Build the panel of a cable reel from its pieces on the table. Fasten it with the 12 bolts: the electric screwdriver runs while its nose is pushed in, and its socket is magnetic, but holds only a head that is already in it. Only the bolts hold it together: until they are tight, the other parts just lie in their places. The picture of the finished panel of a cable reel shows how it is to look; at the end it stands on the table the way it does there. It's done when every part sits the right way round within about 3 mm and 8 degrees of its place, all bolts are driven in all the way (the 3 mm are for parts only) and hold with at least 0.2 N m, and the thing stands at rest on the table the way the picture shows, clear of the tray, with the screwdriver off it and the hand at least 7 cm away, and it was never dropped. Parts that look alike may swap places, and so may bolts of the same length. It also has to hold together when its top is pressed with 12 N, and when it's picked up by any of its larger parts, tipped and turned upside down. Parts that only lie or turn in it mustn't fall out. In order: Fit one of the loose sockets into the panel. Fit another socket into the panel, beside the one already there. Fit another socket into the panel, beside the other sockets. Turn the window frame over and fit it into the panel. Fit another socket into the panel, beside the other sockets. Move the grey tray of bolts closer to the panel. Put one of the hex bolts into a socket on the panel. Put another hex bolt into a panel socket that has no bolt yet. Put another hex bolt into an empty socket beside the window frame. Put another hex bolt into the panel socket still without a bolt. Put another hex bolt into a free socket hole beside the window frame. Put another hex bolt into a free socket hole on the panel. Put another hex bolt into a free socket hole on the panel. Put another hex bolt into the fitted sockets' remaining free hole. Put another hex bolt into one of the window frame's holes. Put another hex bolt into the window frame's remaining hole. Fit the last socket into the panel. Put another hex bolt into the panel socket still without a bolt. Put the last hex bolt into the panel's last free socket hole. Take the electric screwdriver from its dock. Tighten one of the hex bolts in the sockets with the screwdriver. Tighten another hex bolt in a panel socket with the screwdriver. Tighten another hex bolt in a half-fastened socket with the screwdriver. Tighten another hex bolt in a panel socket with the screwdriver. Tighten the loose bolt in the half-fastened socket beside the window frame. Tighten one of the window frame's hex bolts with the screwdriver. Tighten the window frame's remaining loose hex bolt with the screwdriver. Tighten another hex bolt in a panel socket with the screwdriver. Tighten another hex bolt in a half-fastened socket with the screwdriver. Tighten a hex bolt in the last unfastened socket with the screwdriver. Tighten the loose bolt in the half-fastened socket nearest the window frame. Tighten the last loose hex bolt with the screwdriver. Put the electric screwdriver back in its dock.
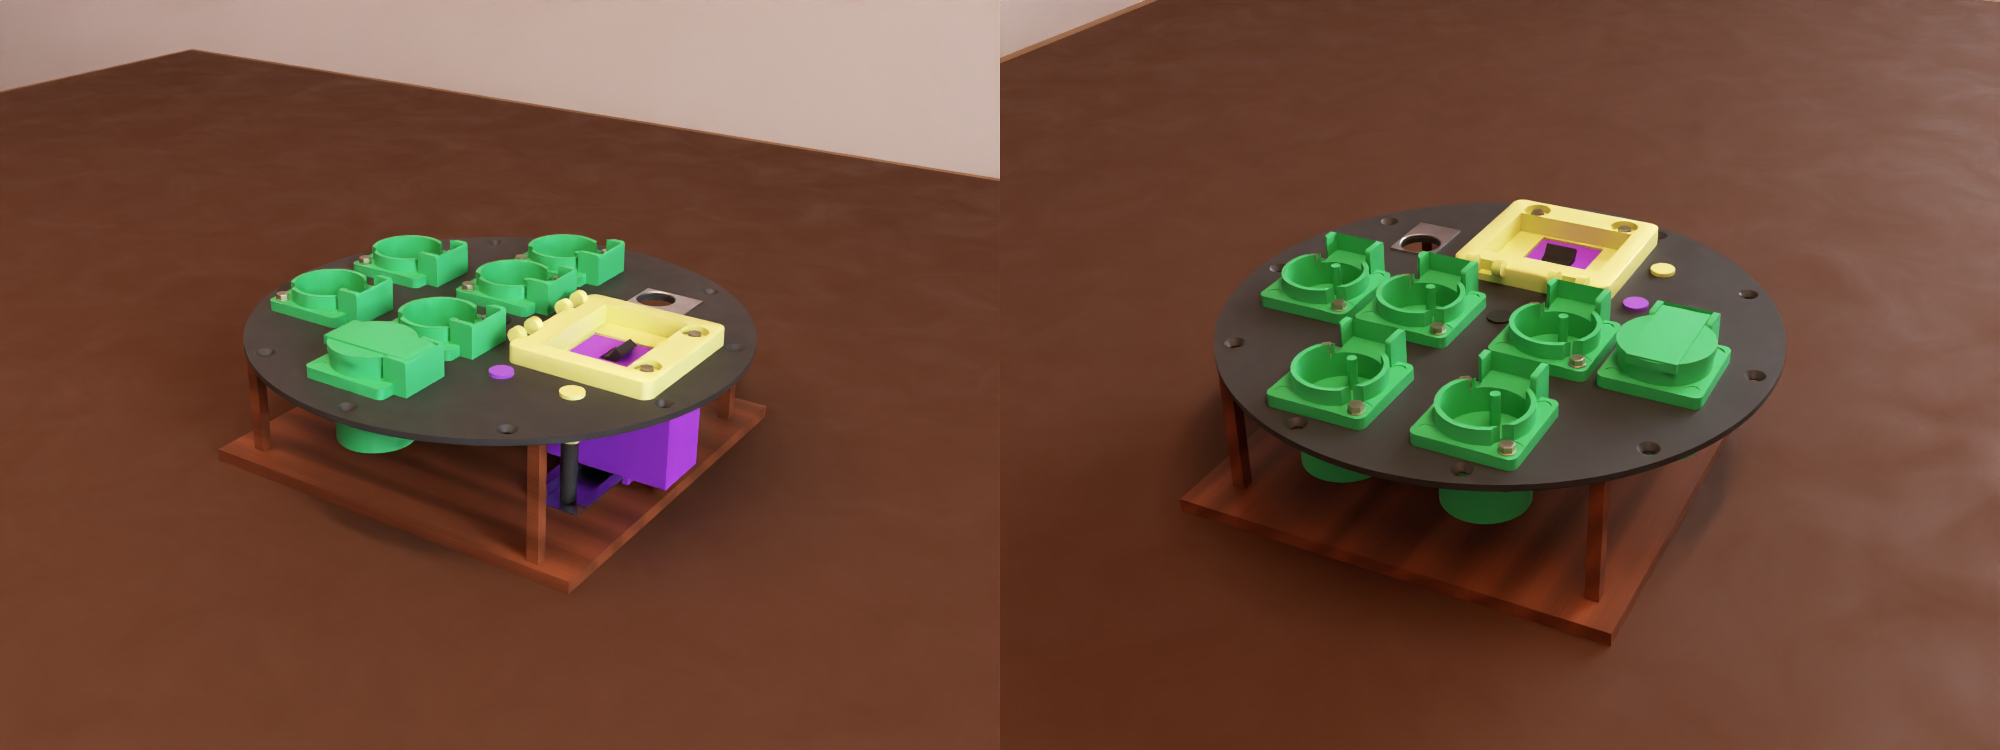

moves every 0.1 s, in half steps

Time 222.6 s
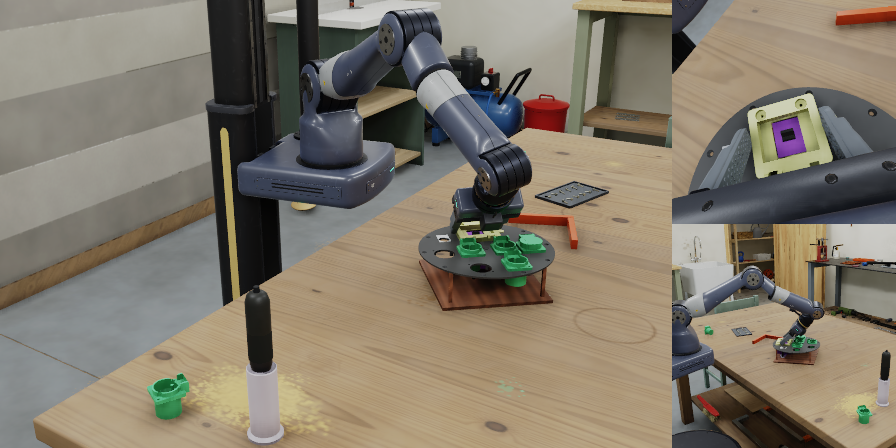C522 R557641600495570571599497511072e527557624

R499500502496500505500
R499500504496500505500
R499500504496500502500
R499500504
R502500504499500502500
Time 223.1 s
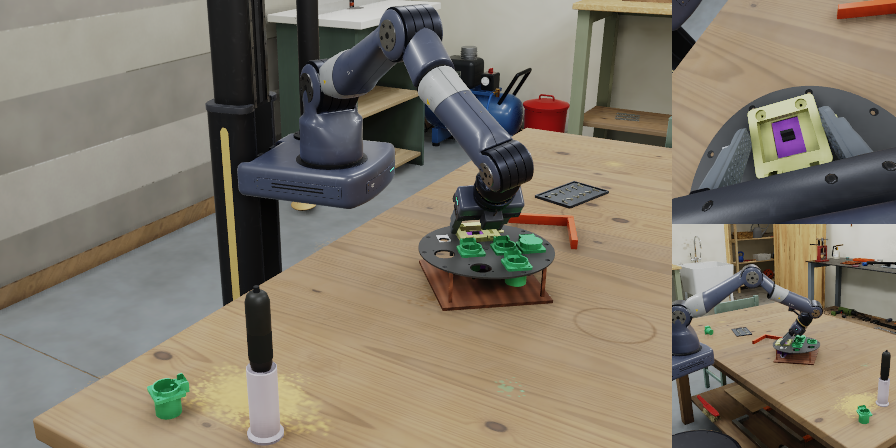C522 R557641600493572569599499511072e528556625

hold
R500500503
hold
R499500502
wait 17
R499500502500500500514
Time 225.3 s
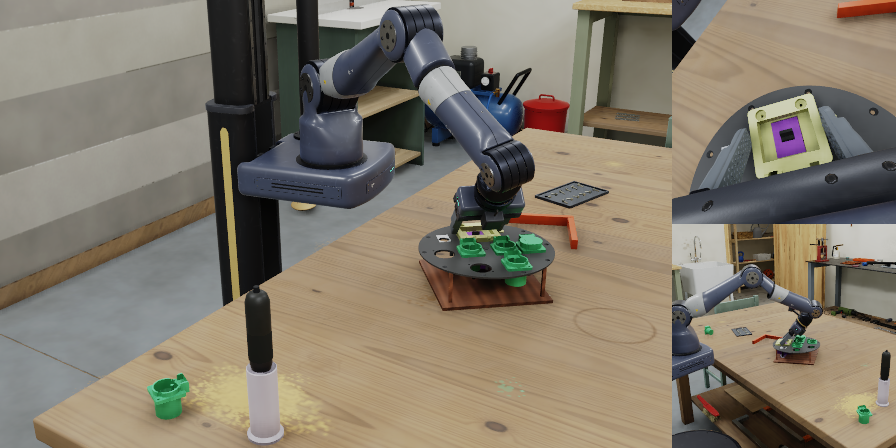C522 R558642600493573568599500511072e528556625

R499500502500500500507
hold
hold
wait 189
R500492506498498499500
R502476513497494497500
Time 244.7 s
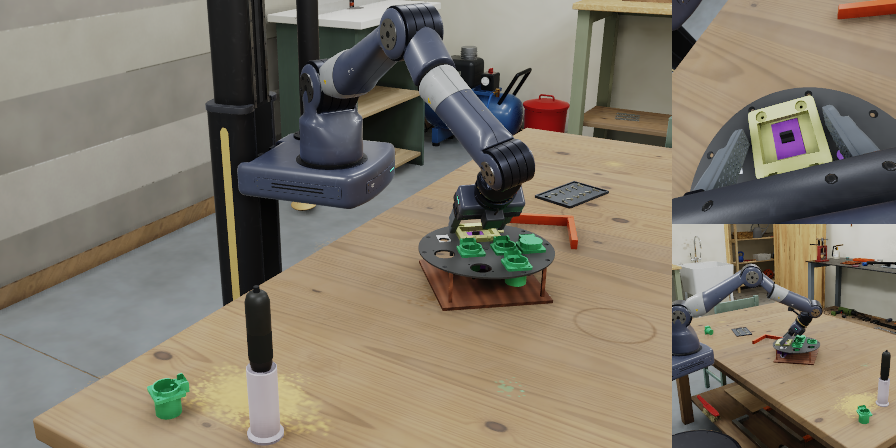C522 R558641601492573568599499512079e528556625

R508468528492488491500
R517470554486478483500
R525478576481466479476
R529486587477460478500
R529492590477458478500
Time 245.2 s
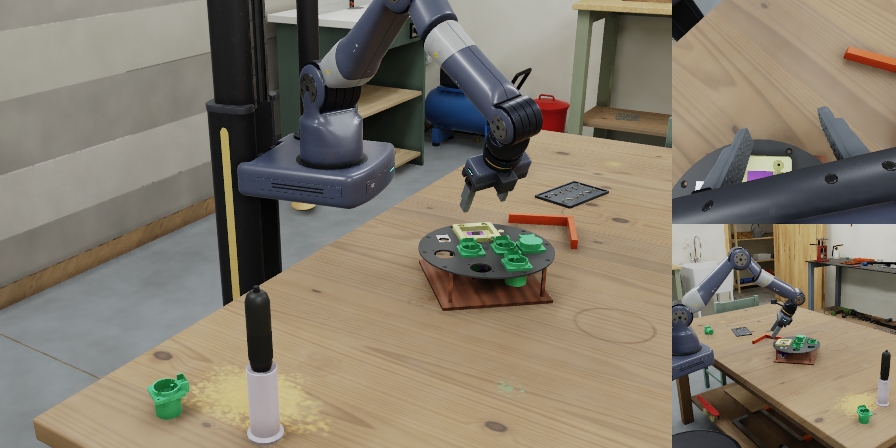C522 R564635618489584552591487540065e530537640

R527494589477456481500
R529498587479456482500
R530498588479454485500
R532498587479452488500
R532498587479452490500
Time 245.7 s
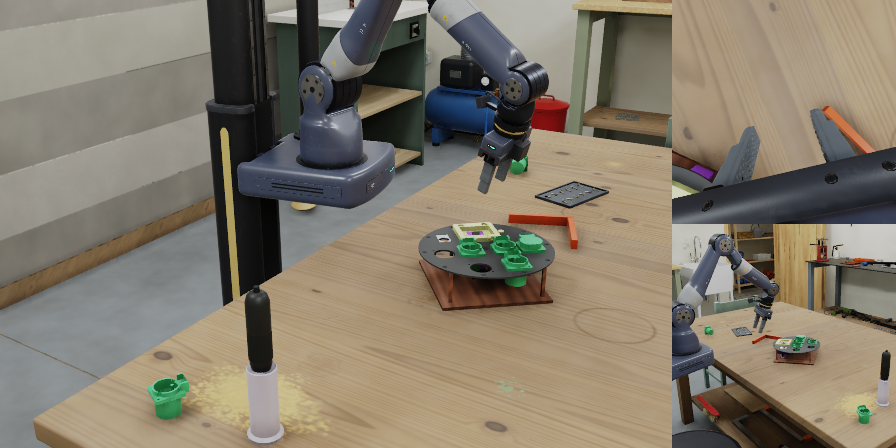C522 R572635642484595528562488577055e533523662

R530500585481452492500
R530500585481452495500
R532500587481450497500
R530500585483452499500
R529498587483450501500
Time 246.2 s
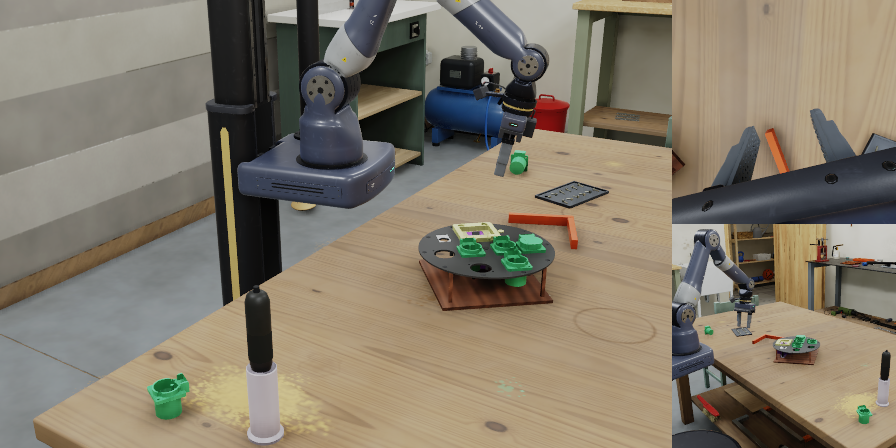C522 R581635666480598501520503598055e536517681

R530500585483452504500
R531502584484452507500
R528500584484452510500
R528498584484452513500
R532500587483452514500
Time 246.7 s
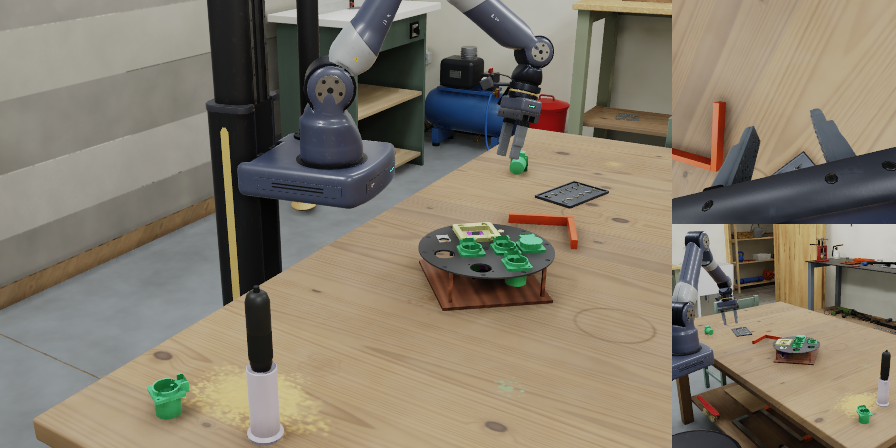C522 R590635689476594475472518594055e542520699

R533502585483454517500
R530502585486454520500
R529500587486454522500
R528500584485456524500
R530504585485458527500
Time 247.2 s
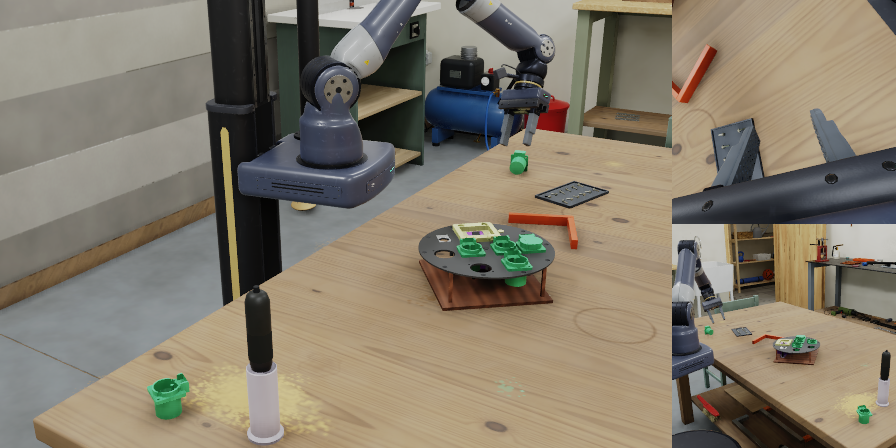C522 R599636713474583451432520570055e552531718

R530508585485460530500
R528512581487462531500
R525518576487464531500
R521526568487470528500
R517532554491476524500
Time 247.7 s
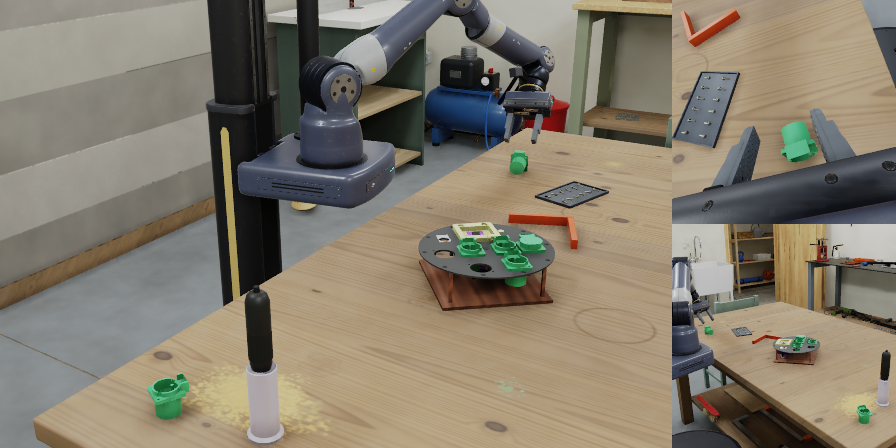C522 R606641734472568432410505542055e561552737

R510534535496484515500
R504530517498492506500
R500522506499498502500
R500510500
R500502497500500500500
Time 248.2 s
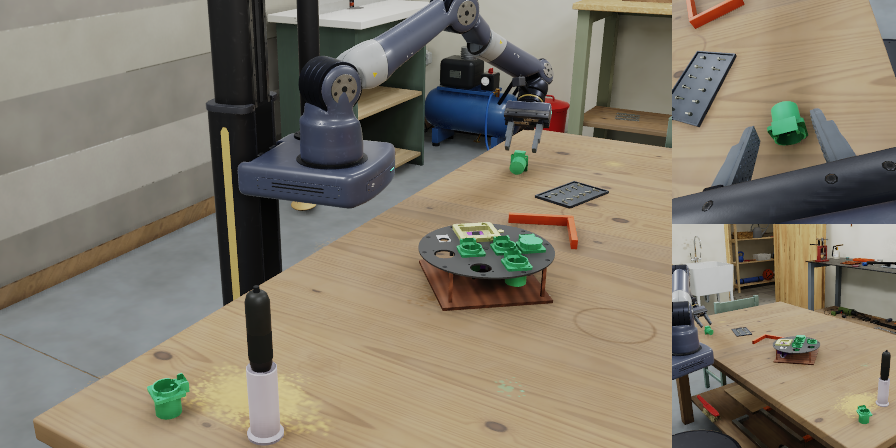C522 R607647738472565429407500538055e563562742

R498498499
hold
hold
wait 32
R498504499
R500518497
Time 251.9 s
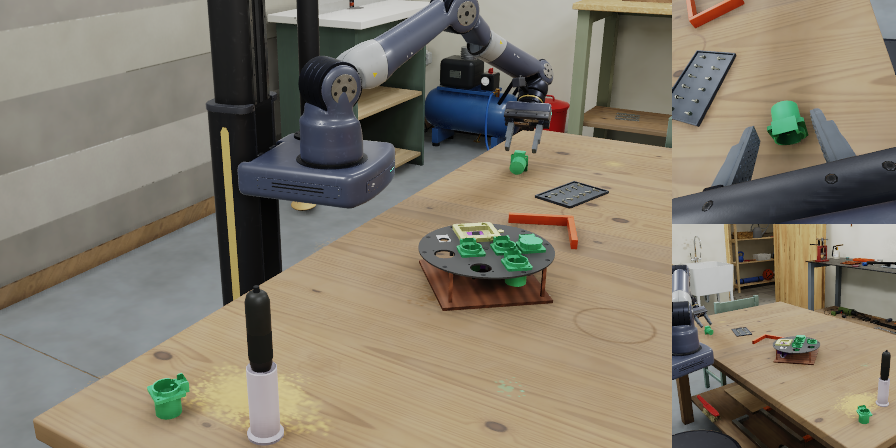C522 R607648738472565429407500537055e563563743

R500530497
R498534499
R497530500
R497524500
R498516499
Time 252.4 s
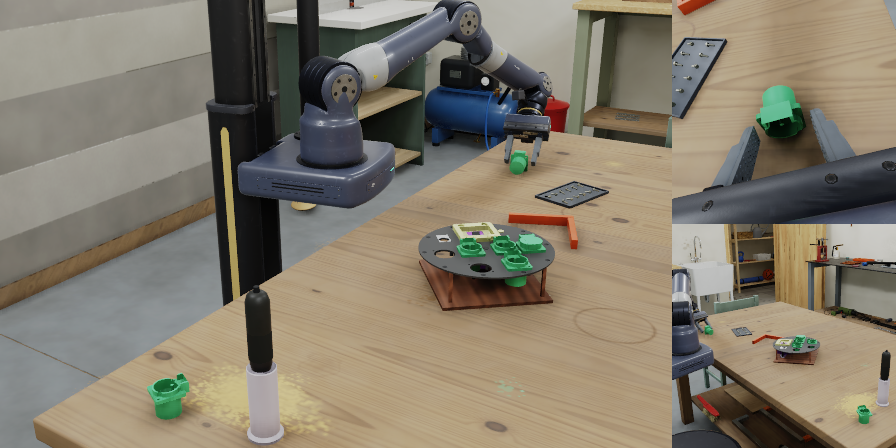C522 R607656738472565429407500537055e565568744

hold
R498500499503500500460
R498498499502500501460
R498498499500500500460
R498498499500500500460
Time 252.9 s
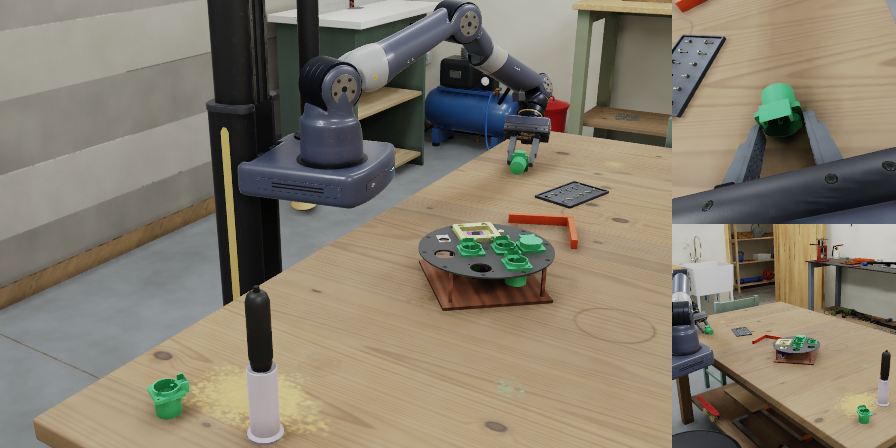C522 R607656738472565430407500537042e565569743

R498498499500500500490
R498498499500500500490
R497498500500500500490
hold
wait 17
R497492495500502497500
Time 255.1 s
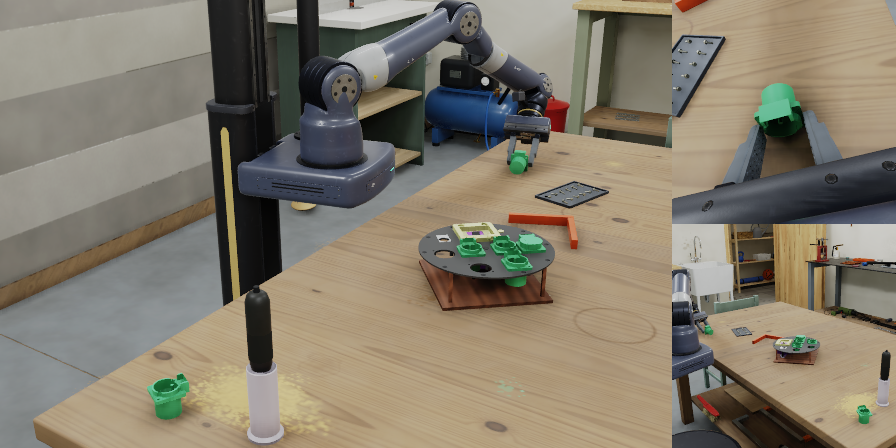C522 R607656738471565430407500537041e565569743

R496478486500504494500
R492466469498508487500
R485462446494518476500
R481462424491526467500
R480468412493528462500
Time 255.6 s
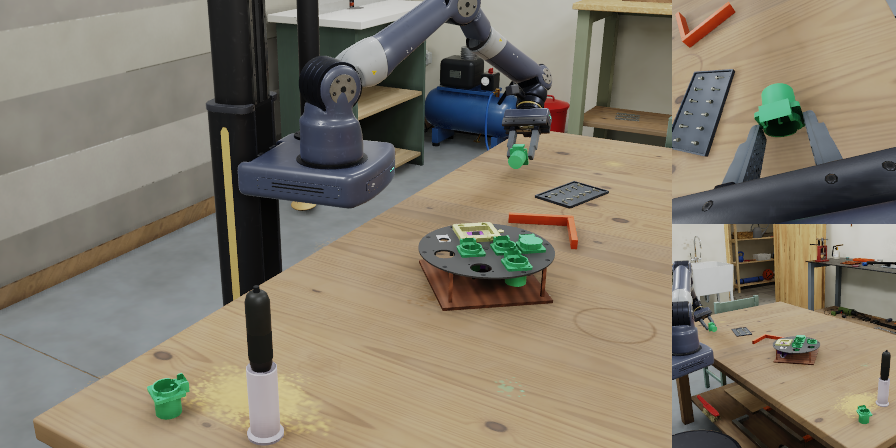C522 R605649726474567430414517549041e563555737

R479470407492530459500
R479474407492532459500
R479476407492532459500
R478476405492534459500
R478476405494534461500
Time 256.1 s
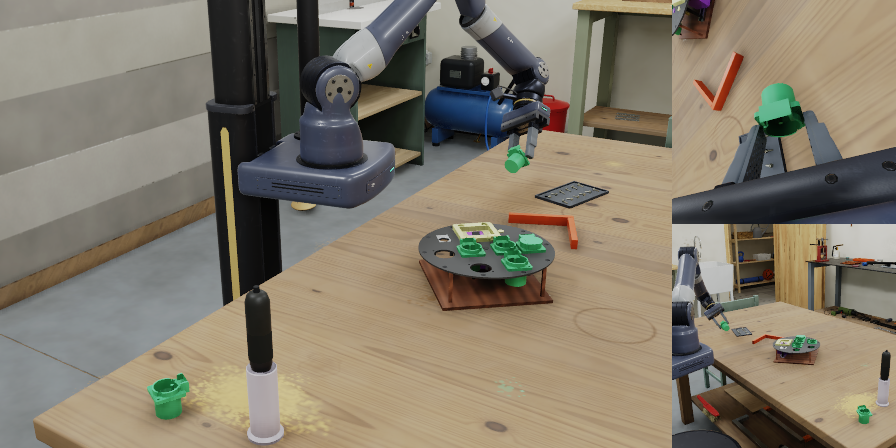C522 R599642701480571433446549568041e557537722

R478476405494534461500
R476476404495534459500
R478476405497534461500
R478476405497534461500
R477476403497536461500
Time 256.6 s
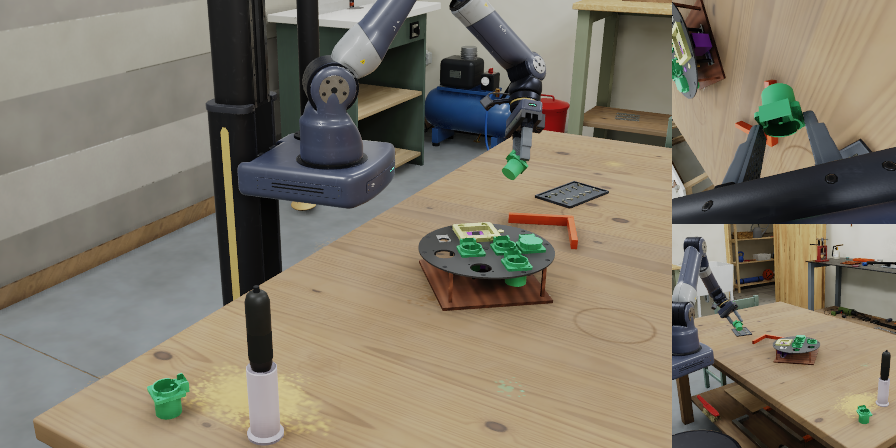C522 R594636675486575435492564576041e549526706

R478476405497536463500
R478476405497536463500
R478476405498536462500
R479476407498536462500
R479476404498536462500
